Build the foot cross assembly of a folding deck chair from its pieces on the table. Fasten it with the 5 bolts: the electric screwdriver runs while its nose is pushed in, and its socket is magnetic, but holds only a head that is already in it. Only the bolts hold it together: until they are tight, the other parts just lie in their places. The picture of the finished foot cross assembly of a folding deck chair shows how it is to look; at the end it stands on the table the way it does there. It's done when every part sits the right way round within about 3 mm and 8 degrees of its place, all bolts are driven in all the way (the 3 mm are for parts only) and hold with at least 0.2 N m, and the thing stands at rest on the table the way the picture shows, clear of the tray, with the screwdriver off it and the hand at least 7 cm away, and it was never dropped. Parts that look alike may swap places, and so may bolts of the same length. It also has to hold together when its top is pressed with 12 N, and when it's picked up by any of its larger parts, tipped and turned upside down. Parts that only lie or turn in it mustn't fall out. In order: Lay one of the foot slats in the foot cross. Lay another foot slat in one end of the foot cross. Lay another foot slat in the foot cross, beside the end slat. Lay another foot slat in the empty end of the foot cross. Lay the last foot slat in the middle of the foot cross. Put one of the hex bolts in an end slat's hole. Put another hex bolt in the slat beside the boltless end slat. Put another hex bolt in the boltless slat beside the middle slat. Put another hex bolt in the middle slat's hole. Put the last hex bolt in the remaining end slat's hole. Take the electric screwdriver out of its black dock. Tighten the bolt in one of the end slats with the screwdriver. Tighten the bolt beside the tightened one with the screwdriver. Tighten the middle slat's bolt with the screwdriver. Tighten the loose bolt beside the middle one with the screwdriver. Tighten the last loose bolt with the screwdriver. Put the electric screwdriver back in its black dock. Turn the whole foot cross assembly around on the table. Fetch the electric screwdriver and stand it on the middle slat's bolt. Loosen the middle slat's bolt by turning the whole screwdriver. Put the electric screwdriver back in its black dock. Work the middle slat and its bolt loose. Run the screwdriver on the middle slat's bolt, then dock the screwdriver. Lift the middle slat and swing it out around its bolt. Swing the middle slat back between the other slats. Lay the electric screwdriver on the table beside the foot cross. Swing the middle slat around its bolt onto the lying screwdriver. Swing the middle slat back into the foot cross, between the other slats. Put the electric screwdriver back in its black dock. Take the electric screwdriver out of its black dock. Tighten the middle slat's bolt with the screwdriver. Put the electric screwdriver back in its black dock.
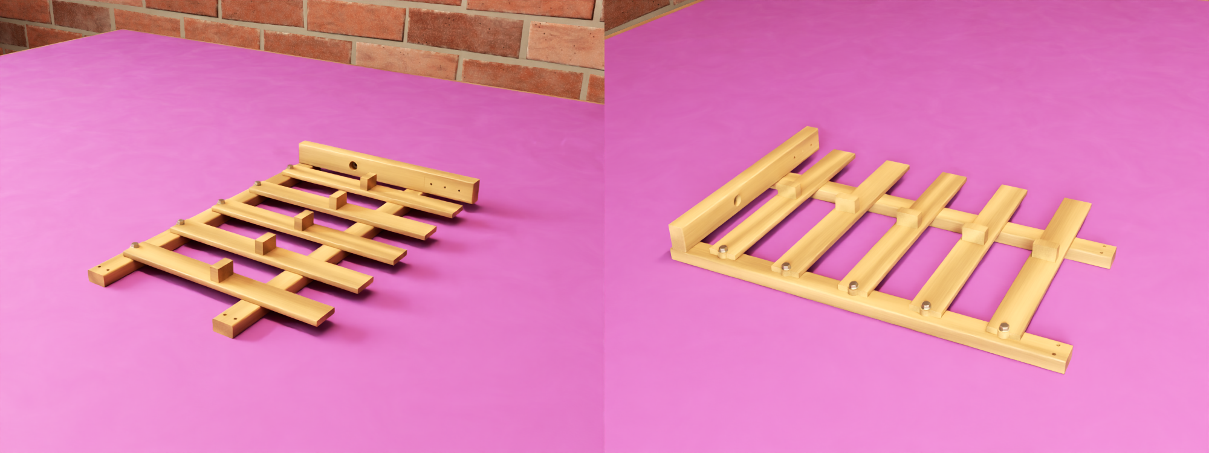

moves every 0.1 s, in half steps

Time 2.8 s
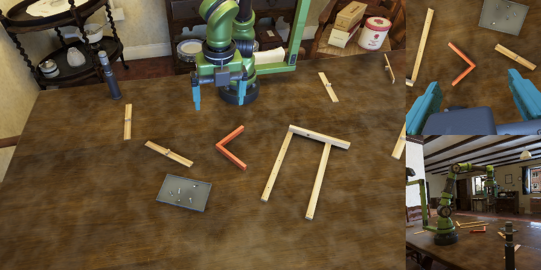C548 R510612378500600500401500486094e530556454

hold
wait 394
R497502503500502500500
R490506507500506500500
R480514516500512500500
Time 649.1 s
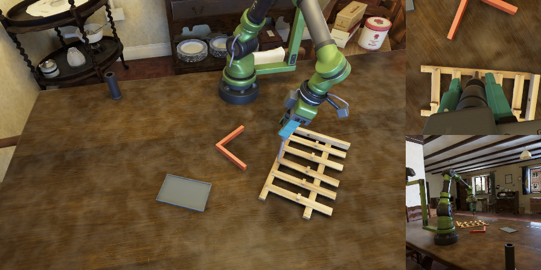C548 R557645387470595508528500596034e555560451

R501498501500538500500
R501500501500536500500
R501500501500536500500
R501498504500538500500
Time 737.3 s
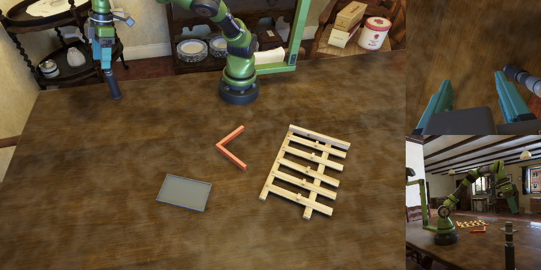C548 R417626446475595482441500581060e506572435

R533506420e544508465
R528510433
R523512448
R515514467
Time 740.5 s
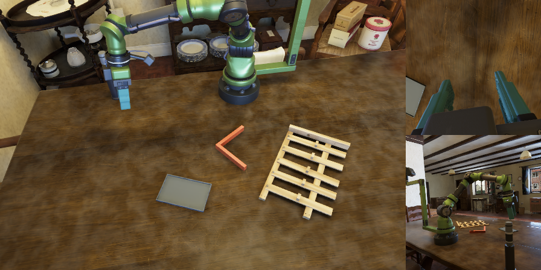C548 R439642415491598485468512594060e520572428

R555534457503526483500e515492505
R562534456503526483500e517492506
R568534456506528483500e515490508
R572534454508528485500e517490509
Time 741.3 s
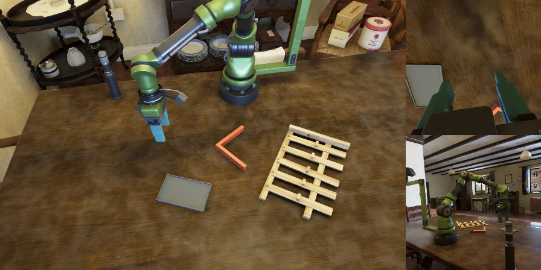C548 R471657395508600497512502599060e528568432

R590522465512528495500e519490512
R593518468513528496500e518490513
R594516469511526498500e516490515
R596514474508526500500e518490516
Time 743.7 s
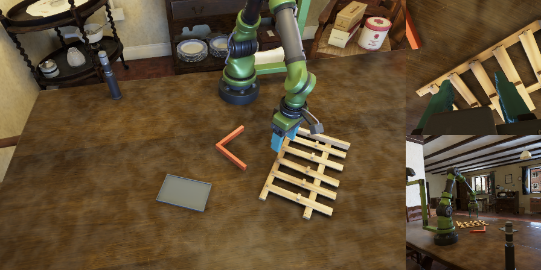C548 R559660386500600500576500566060e544559448

hold
R500500500
hold
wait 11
R500502500500502500460
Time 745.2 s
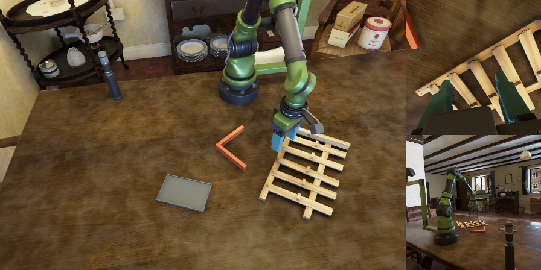C548 R560660386500600500576500566060e544559448

R501506499500502500460
R501516499500500500460
R500524500
R500530500499500499462
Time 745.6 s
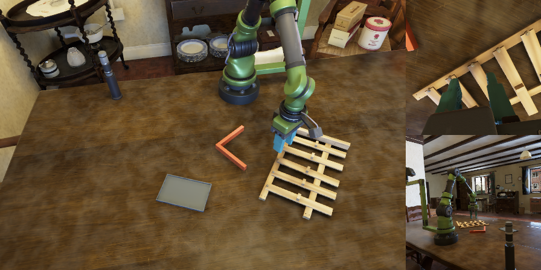C548 R560664386500600500576500565030e544559447

R501536499
R499540499
R499540499
R499538499
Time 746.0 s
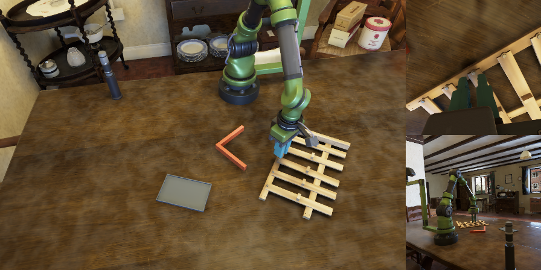C548 R560672386500600500576500565014e546562442

R500532500
R500524500
R500516500
R500510500
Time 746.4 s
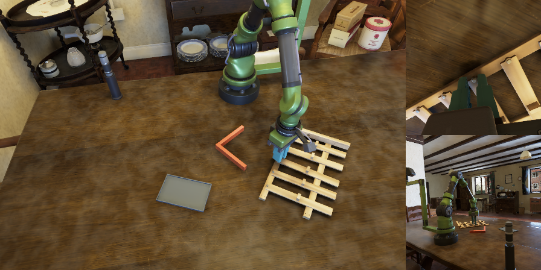C548 R560678386500600500576500565014e547564438

hold
hold
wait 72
R500502500500498500500
R501504501
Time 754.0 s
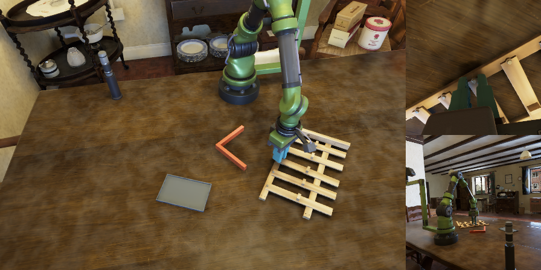C548 R560678386500600500575500566014e547564438

R501504501501498501500
R500504500
R500506500500498500500
R499506501
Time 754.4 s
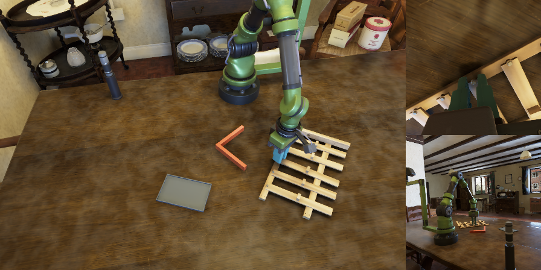C548 R560679386500600500575500566014e547565437

hold
R500502500
hold
hold
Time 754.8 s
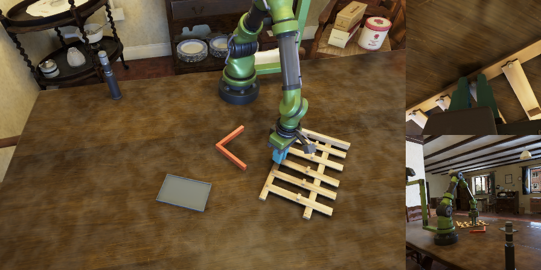C548 R560680386500600500574500567014e547565437

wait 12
R500500500500500500486
hold
hold
hold
hold
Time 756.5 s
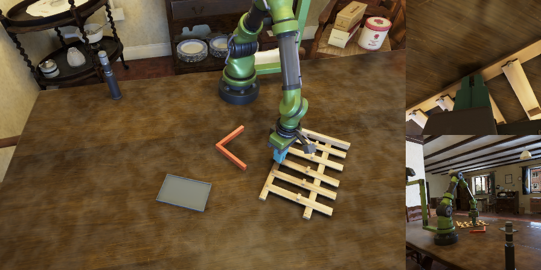C548 R560680386500600500574500567005e547565437

hold
hold
hold
hold
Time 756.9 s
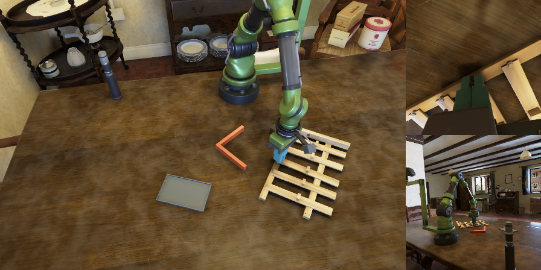C548 R560680386500600500574500567005e547565437

hold
hold
hold
hold
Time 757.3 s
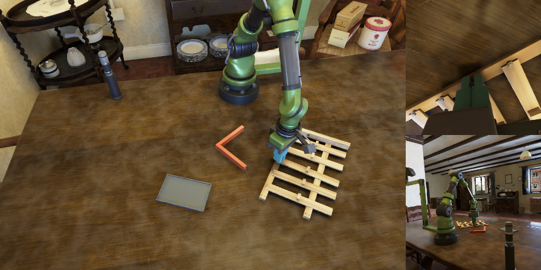C548 R560680386500600500574500567005e547565437

hold
hold
hold
hold
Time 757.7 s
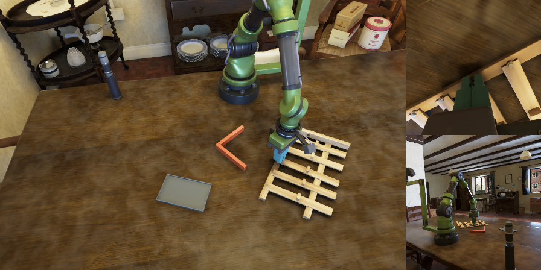C548 R560680386500600500574500567005e547565437

hold
hold
hold
hold
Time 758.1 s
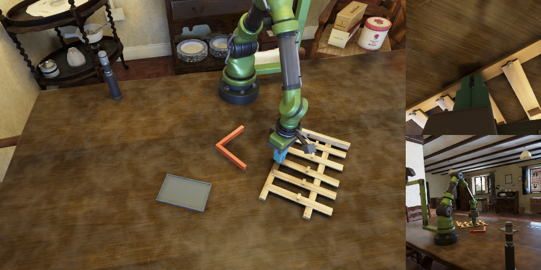C548 R560680386500600500574500567005e547565437

hold
hold
hold
hold
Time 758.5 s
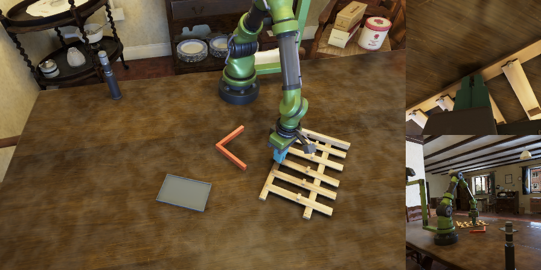C548 R560680386500600500574500567005e547565437

hold
hold
hold
hold
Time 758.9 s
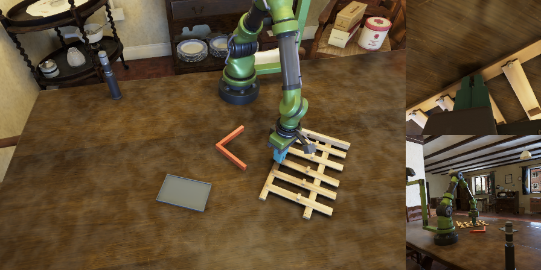C548 R560680386500600500574500567005e547565437

hold
hold
hold
hold
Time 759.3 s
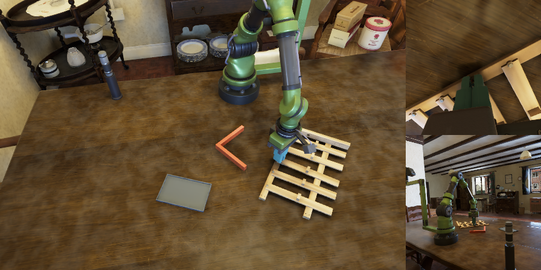C548 R560680386500600500574500567005e547565437

hold
hold
hold
hold
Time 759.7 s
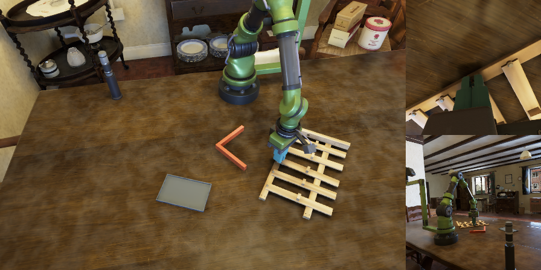C548 R560680386500600500574500567005e547565437

hold
hold
hold
hold
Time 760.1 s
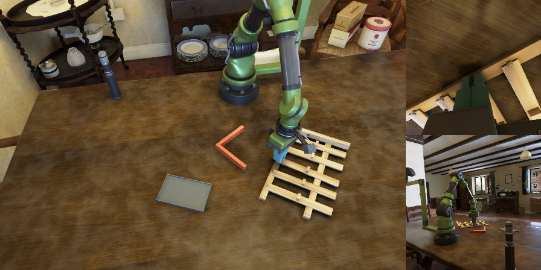C548 R560680386500600500574500567005e547565437

hold
hold
hold
hold
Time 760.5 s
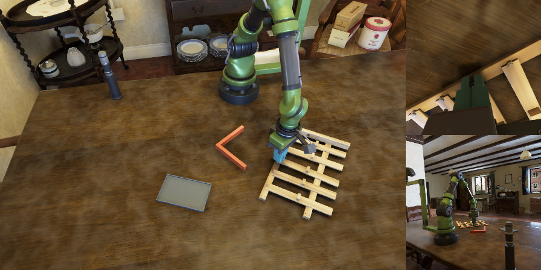C548 R560680386500600500574500567005e547565437

hold
hold
hold
hold
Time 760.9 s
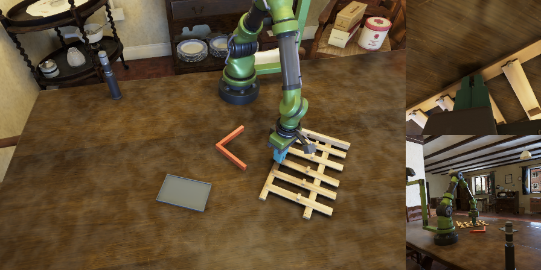C548 R560680386500600500574500567005e547565437

hold
hold
R500502500
R500504500
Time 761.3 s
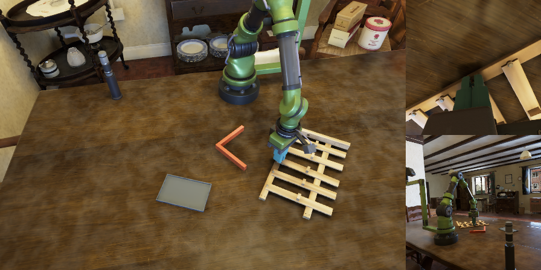C548 R560680386500600500574500567005e547565437

hold
R500506500
R501506499500496500500
R501506499500490500500
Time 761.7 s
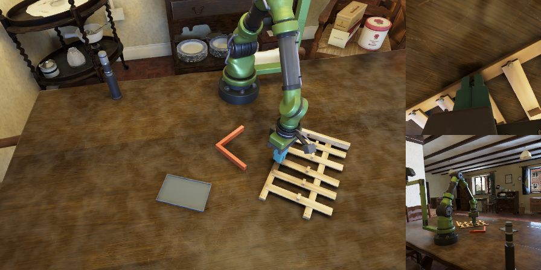C548 R560680386500600500574500568005e547565437

R500504500499486501500
R500504500499482501500
R500504500500476500500
R500504500500472500500
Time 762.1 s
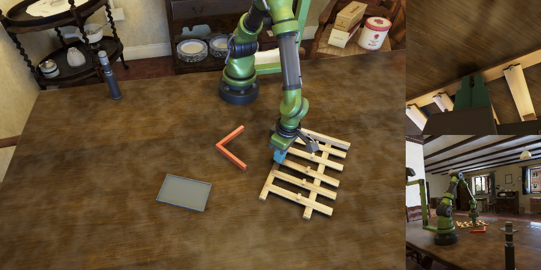C548 R560680386499600500564500577005e547565437

R500504500500470500500e486502494
R500504500500468500500
R499504501500468500500
R499504501500472500500
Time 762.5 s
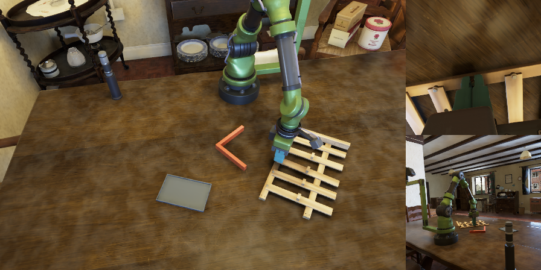C548 R560680386499600500547501588005e544565436

R497504500500476500500
R497504500500482500500
R497502500500488500500
hold
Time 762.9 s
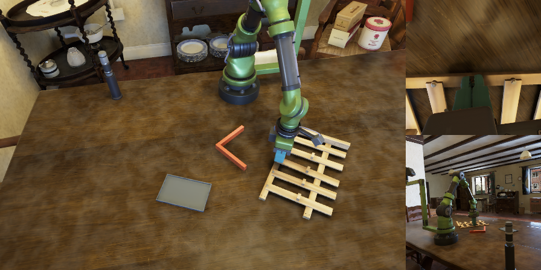C548 R560680386500600500532500595005e543565436

R499502501500498500500
hold
hold
hold
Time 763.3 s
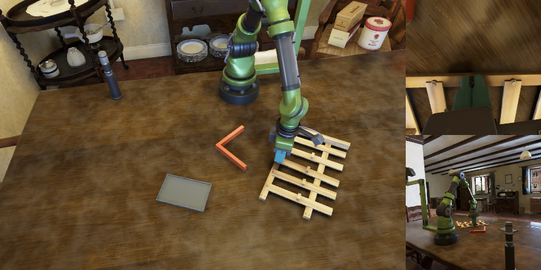C548 R560680386500600499531501595005e543565436

hold
hold
hold
hold
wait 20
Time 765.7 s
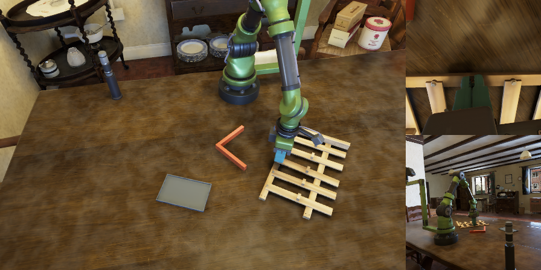C548 R560680386500600499531501595005e543565436

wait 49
R499504501
R499506501
R497508500
R499510501
R499514501500498500500
R499516501500494500500
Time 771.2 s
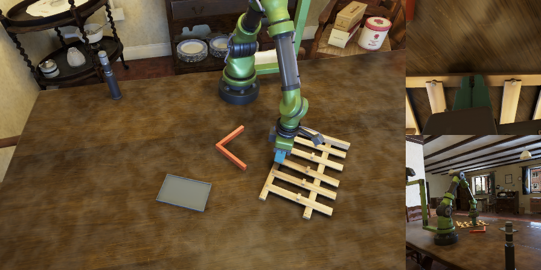C548 R560680386500600499531501595005e543565436

R499516501500490500500
R499518501501482501500
R499518501501472501500
R500518500500466500500
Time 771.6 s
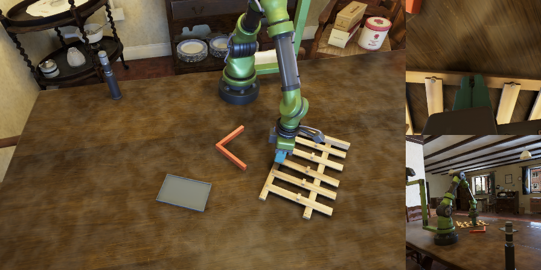C548 R560680386500600500518500598005e543565436

R499518501500464500500
R499518501500462500500
R497518500500462500500
R497518500500466500500
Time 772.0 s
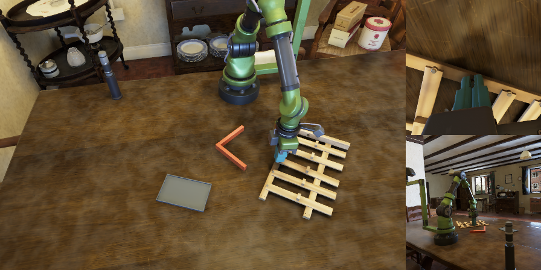C548 R560680386500600500491500600005e541565435

R497518500500472500500
R499518499500474500500
R499518499500474500500
R499518499500474500500
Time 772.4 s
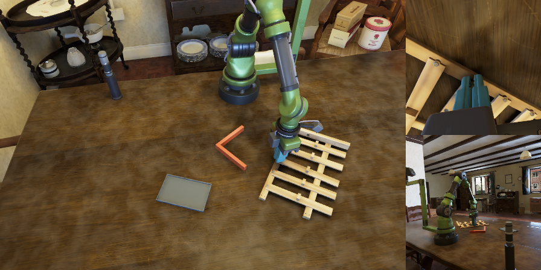C548 R560680386500600500472500596005e540565435

R499518499499474501500
R499518499499470501500
R499518499500468500500
R499516499500466500500
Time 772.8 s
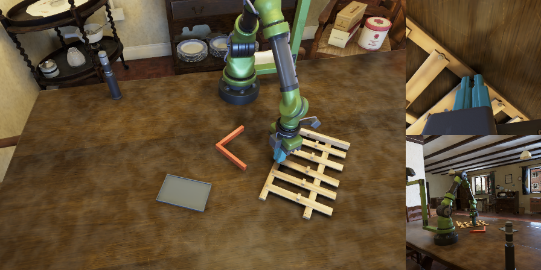C548 R560680386500600500454500589005e538566435

R499516499500466500500
R499518499500470500500e486510485
R499518499500476500500
R499518499499484499500
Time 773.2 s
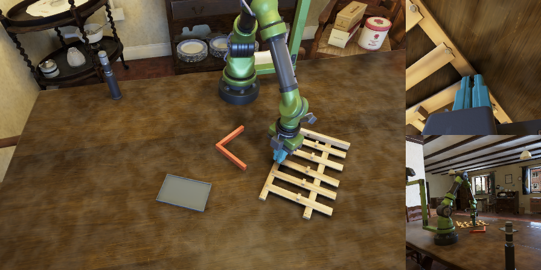C548 R560680386500600500436500577005e536566434

hold
R499516499500496500500
hold
hold
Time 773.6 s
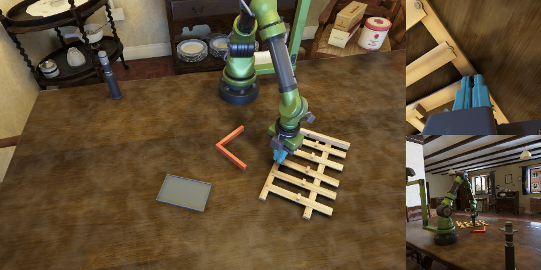C548 R560680386500600500434500575005e536566434

hold
hold
hold
hold
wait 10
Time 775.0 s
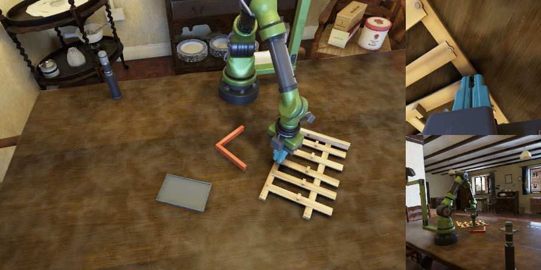C548 R560680386500600500433500575005e536566434

hold
hold
hold
hold
